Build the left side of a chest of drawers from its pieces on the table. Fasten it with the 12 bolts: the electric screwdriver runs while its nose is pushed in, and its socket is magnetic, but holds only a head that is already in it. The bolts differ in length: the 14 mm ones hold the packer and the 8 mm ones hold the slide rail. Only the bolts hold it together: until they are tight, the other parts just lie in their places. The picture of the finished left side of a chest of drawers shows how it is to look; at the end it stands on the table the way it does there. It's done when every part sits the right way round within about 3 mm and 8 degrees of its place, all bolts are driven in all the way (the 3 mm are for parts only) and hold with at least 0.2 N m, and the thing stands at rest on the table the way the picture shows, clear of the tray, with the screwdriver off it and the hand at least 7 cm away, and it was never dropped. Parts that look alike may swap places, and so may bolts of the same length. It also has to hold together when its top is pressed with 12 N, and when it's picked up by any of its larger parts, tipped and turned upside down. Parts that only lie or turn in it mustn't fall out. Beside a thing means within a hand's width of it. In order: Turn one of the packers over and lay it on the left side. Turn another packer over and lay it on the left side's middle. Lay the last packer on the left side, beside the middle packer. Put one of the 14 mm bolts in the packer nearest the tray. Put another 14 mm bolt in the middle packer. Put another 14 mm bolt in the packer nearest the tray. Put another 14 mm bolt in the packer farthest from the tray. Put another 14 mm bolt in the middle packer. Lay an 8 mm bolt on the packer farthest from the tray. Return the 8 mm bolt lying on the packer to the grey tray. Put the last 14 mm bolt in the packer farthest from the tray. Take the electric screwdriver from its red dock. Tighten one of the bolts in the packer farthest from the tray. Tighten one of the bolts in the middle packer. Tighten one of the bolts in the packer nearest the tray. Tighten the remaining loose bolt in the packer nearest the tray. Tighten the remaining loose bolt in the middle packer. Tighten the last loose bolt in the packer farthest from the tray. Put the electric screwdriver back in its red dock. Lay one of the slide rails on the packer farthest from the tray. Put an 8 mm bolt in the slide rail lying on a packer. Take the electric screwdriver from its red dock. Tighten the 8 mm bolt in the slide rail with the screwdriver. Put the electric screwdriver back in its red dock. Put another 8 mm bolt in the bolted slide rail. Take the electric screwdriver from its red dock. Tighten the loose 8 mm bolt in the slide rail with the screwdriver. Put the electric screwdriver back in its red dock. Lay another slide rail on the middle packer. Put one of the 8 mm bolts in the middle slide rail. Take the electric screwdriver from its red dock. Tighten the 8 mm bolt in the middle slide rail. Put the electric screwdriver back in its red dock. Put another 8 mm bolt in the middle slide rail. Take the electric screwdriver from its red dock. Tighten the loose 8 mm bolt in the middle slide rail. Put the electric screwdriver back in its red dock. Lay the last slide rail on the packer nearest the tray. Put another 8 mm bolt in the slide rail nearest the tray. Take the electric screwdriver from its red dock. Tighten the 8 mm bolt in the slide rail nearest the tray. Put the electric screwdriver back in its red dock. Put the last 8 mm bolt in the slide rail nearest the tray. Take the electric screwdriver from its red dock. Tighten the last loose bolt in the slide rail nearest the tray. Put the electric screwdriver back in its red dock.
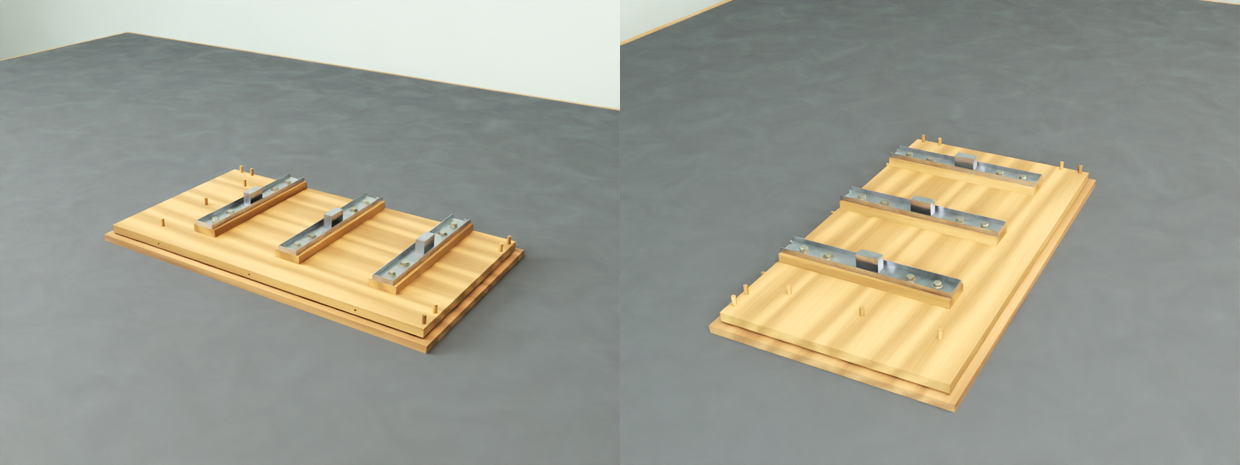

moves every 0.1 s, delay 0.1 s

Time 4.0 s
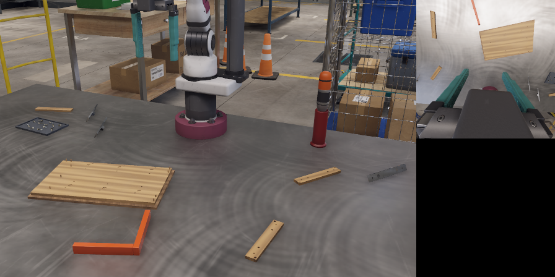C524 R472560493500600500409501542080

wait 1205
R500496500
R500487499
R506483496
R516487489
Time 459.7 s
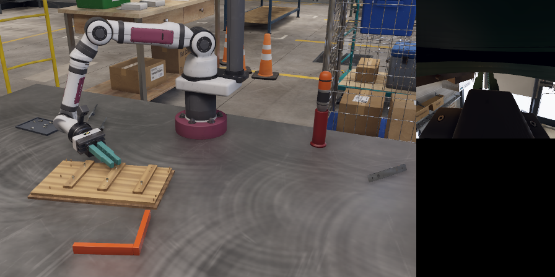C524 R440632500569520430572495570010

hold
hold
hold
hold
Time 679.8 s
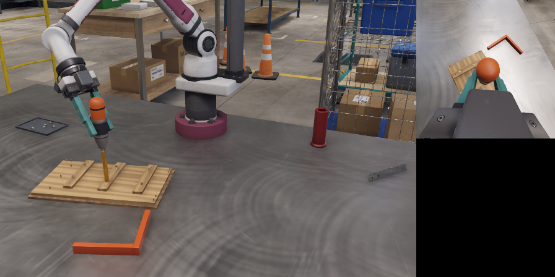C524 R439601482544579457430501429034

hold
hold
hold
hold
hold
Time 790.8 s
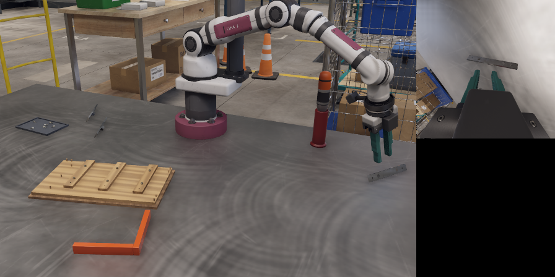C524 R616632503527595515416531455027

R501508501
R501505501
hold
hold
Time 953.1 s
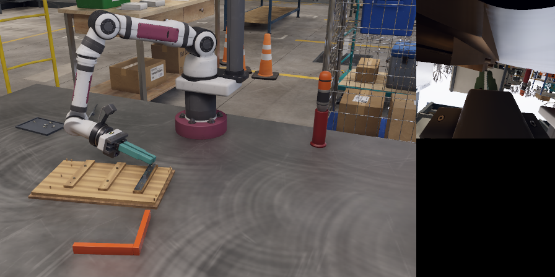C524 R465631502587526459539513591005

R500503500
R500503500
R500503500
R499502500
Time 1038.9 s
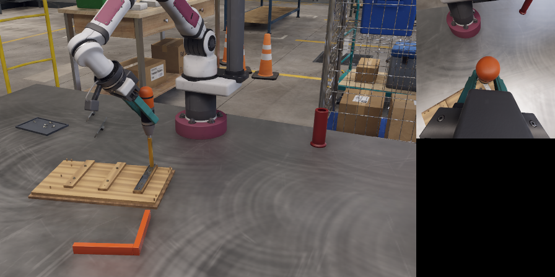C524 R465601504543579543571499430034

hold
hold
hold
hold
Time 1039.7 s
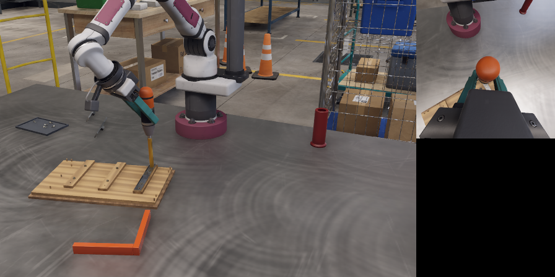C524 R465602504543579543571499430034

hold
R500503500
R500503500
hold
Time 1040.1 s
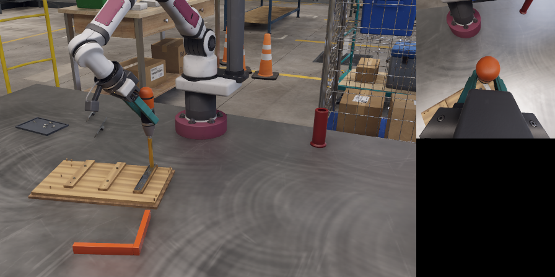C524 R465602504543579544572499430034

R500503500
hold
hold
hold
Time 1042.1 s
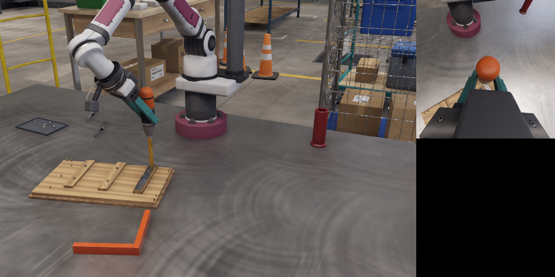C524 R465602504543579543571499430034

hold
hold
hold
hold
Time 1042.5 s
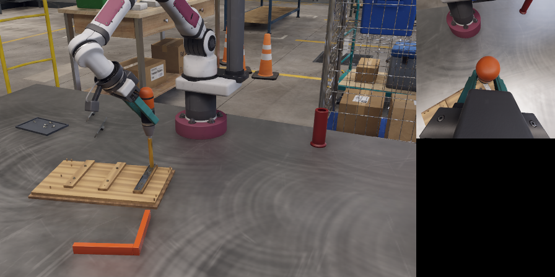C524 R465602504543579543571499430034

hold
hold
hold
hold
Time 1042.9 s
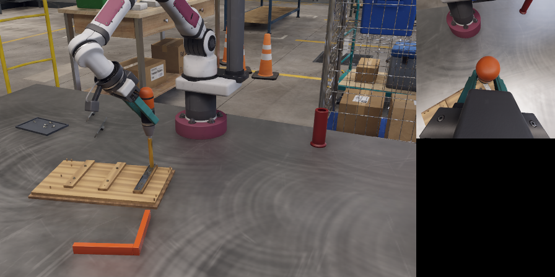C524 R465602504543579543571499430034

hold
hold
hold
hold
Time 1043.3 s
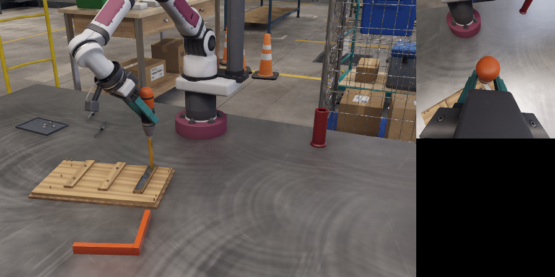C524 R465602504543579543571499430034

hold
hold
hold
hold
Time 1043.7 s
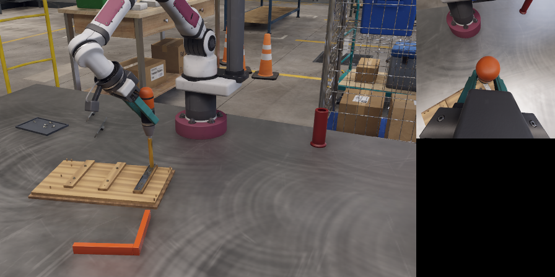C524 R465602504543579543571499430034

hold
hold
hold
hold
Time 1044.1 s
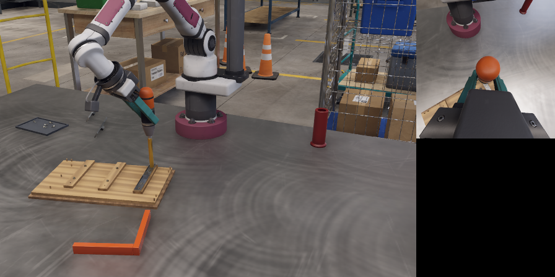C524 R465602504543579543571499430034

hold
hold
hold
hold
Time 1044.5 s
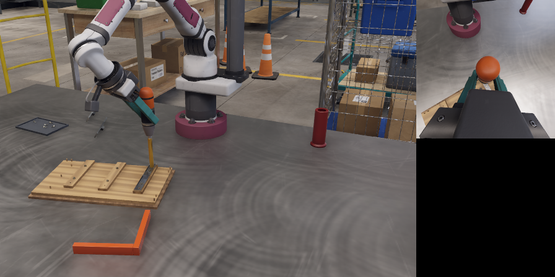C524 R465602504543579543571499430034

hold
hold
hold
hold
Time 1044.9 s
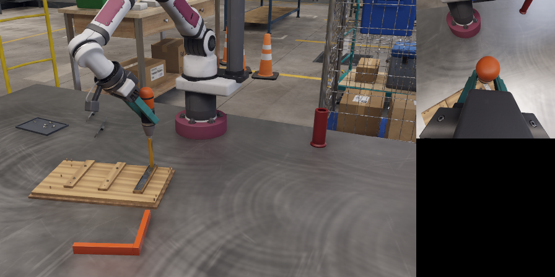C524 R465602504543579543571499430034

hold
hold
hold
hold
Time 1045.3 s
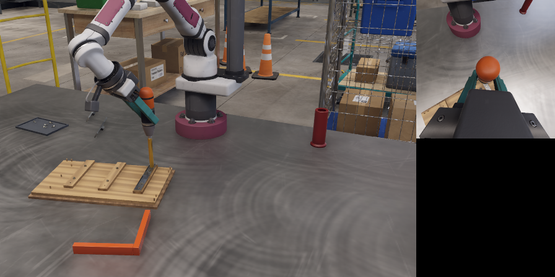C524 R465602504543579543571499430034

hold
hold
hold
hold
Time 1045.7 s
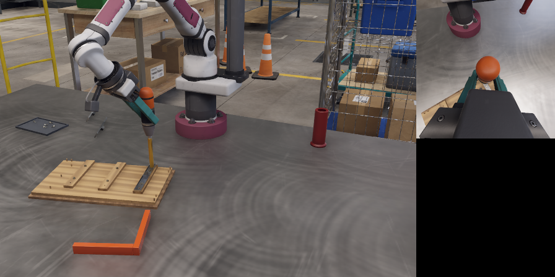C524 R465602504543579543571499430034

hold
hold
hold
hold
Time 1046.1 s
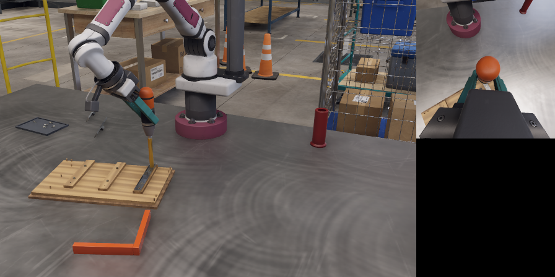C524 R465602504543579543571499430034

hold
hold
hold
hold
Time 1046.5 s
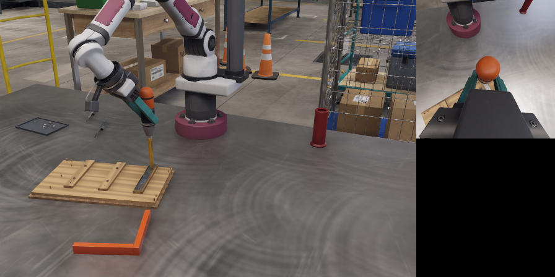C524 R465602504543579543571499430034

hold
hold
hold
hold
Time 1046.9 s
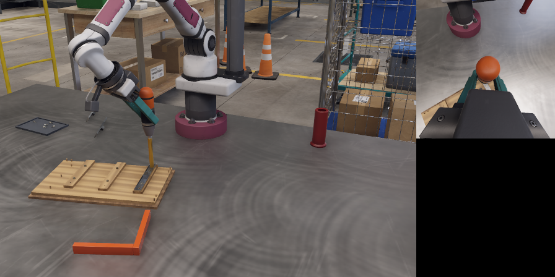C524 R465602504543579543571499430034

hold
hold
hold
hold
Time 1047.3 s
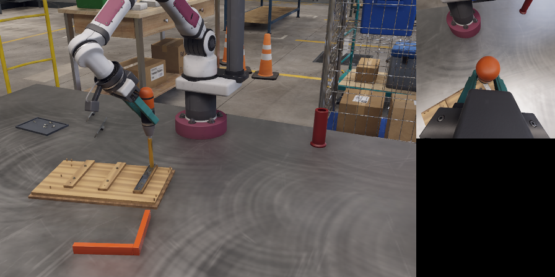C524 R465602504543579543571499430034

hold
hold
hold
hold
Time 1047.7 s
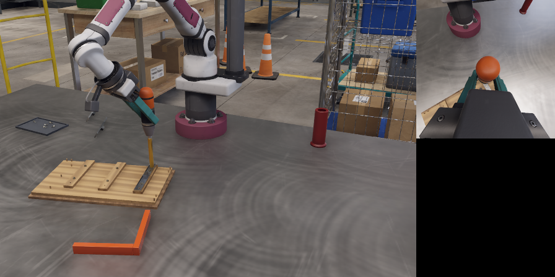C524 R465602504543579543571499430034

hold
hold
hold
hold
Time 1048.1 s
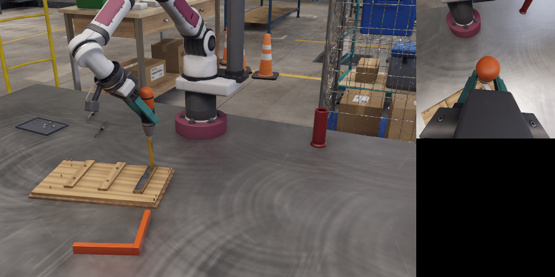C524 R465602504543579543571499430034

hold
hold
hold
hold
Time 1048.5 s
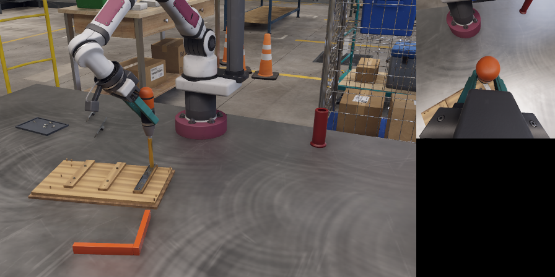C524 R465602504543579543571499430034

hold
hold
hold
hold
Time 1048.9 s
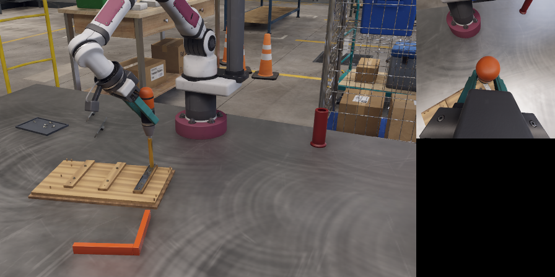C524 R465602504543579543571499430034

hold
hold
hold
hold
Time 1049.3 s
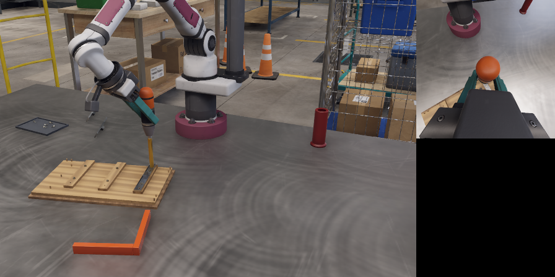C524 R465602504543579543571499430034

hold
hold
hold
hold
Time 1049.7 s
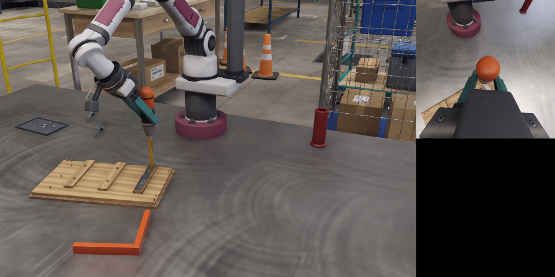C524 R465602504543579543571499430034

hold
hold
hold
hold
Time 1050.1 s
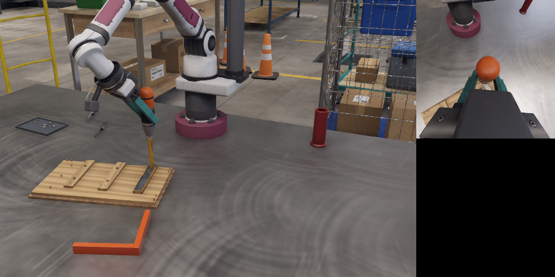C524 R465602504543579543571499430034

hold
hold
hold
hold
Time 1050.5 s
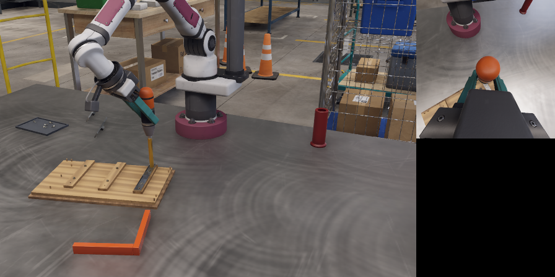C524 R465602504543579543571499430034

hold
hold
hold
hold
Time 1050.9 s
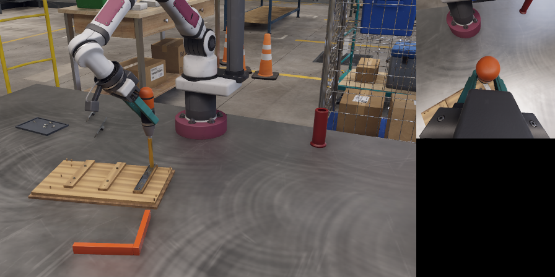C524 R465602504543579543571499430034

hold
hold
hold
hold
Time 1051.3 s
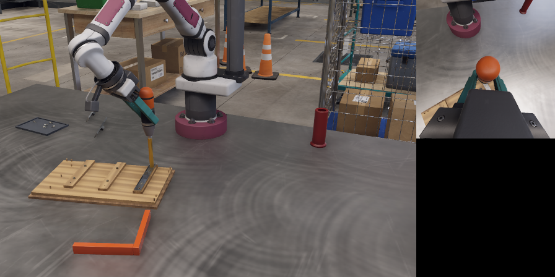C524 R465602504543579543571499430034

hold
hold
hold
hold
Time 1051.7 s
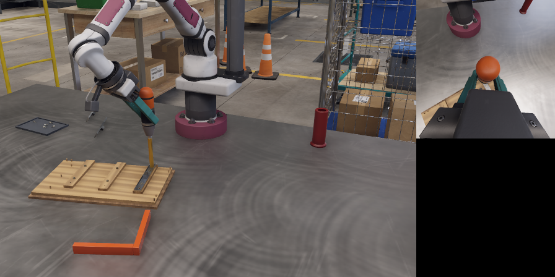C524 R465602504543579543571499430034

hold
hold
hold
hold
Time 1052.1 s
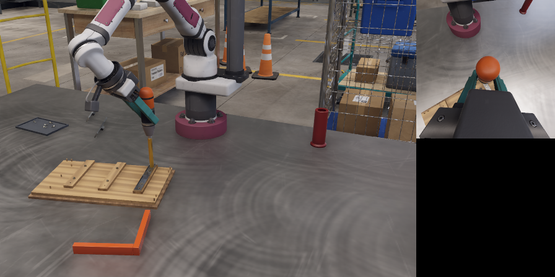C524 R465602504543579543571499430034

hold
hold
hold
hold
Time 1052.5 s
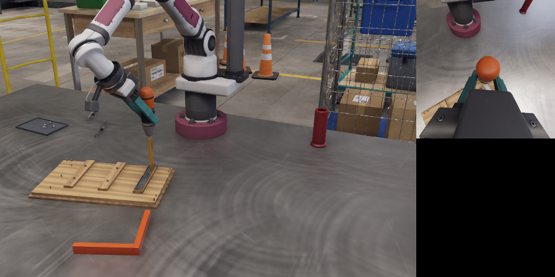C524 R465602504543579543571499430034

hold
hold
hold
hold
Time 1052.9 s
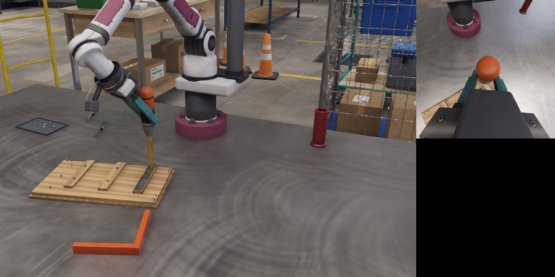C524 R465602504543579543571499430034

hold
hold
hold
hold
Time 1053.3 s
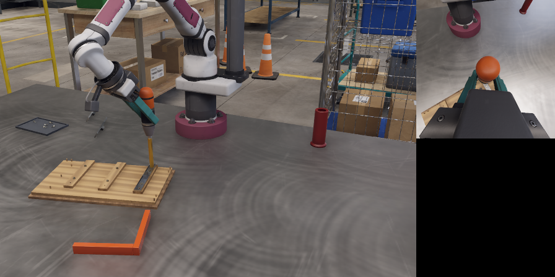C524 R465602504543579543571499430034

hold
hold
hold
hold
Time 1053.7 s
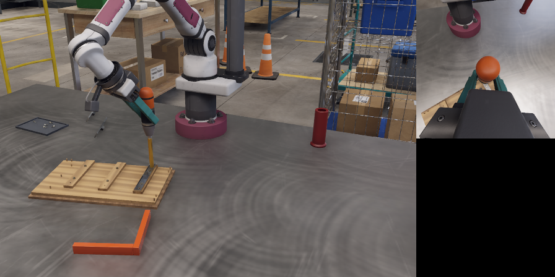C524 R465602504543579543571499430034

hold
hold
hold
hold
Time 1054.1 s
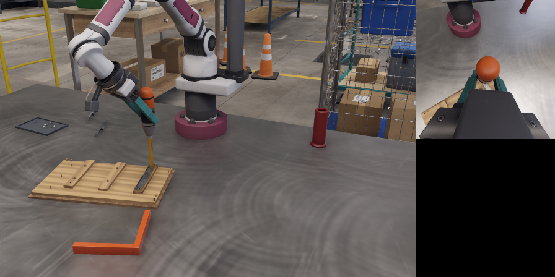C524 R465602504543579543571499430034

hold
hold
hold
hold
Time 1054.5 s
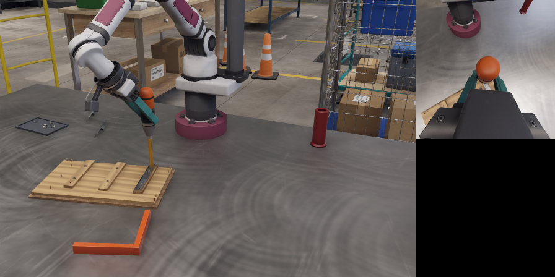C524 R465602504543579543571499430034

hold
hold
hold
hold
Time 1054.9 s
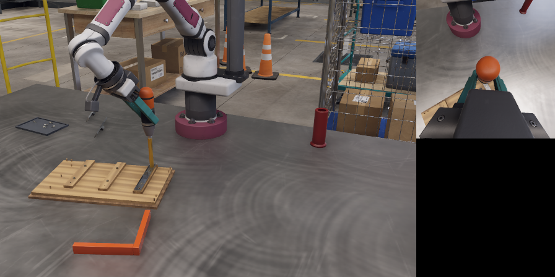C524 R465602504543579543571499430034

hold
hold
hold
hold
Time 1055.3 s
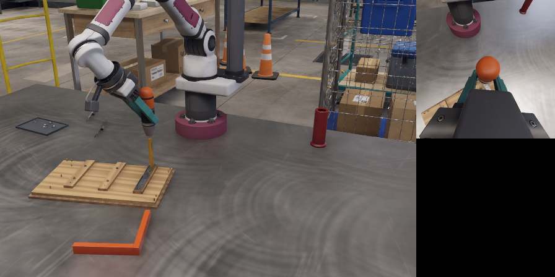C524 R465602504543579543571499430034

hold
hold
hold
hold
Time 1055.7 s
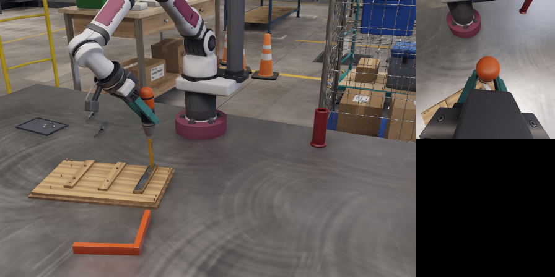C524 R465602504543579543571499430034

hold
hold
hold
hold
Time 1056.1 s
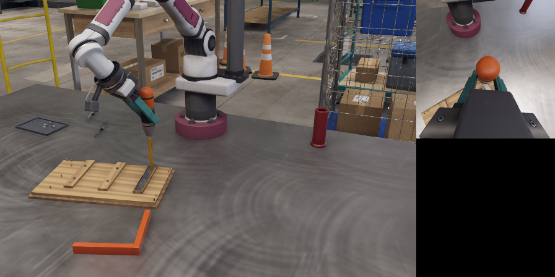C524 R465602504543579543571499430034

hold
hold
hold
hold
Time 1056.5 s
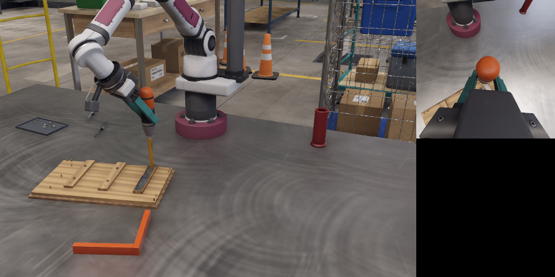C524 R465602504543579543571499430034

hold
hold
hold
hold
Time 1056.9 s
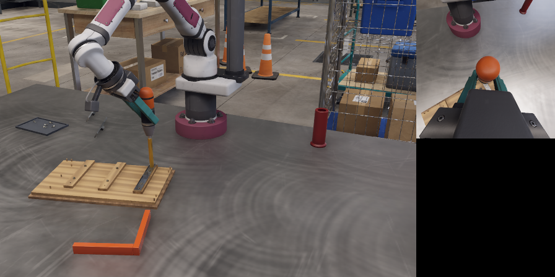C524 R465602504543579543571499430034

hold
hold
hold
hold
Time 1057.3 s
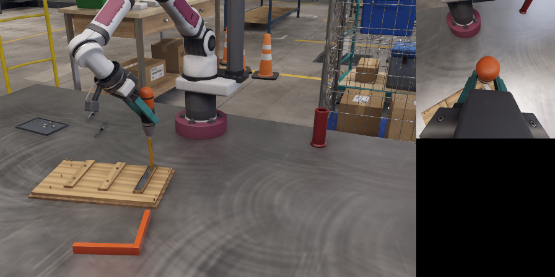C524 R465602504543579543571499430034

hold
hold
hold
hold
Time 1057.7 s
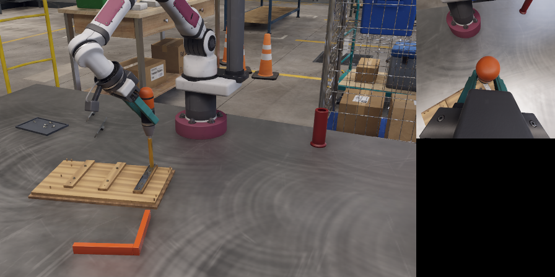C524 R465602504543579543571499430034

hold
hold
hold
hold
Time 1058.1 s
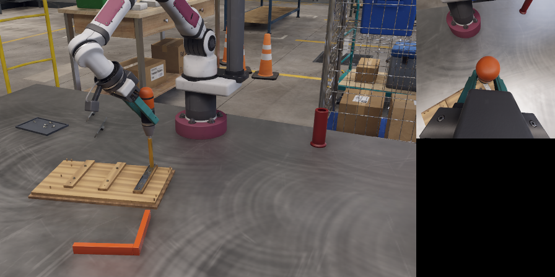C524 R465602504543579543571499430034

hold
hold
hold
hold
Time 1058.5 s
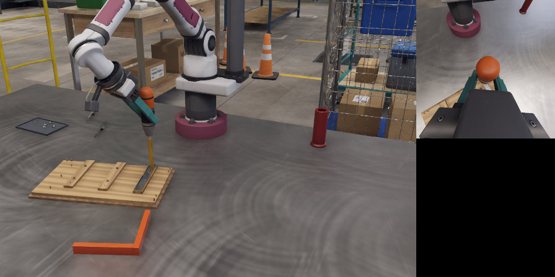C524 R465602504543579543571499430034

hold
hold
hold
hold
